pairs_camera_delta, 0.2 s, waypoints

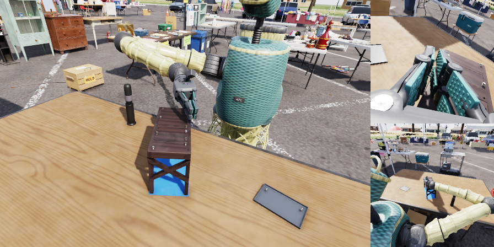R 24 -43 687, 23 72 -65, -97 10 -22, 6. Base. Camera 564, 5 -85 -53

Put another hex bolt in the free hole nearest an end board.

position x=-18 y=-3 z=+9 rotation rx=-2.0 ry=-0.5 rz=+0.2 grip=-1 | base forward=+0 left=+0 turn_left=+0.0
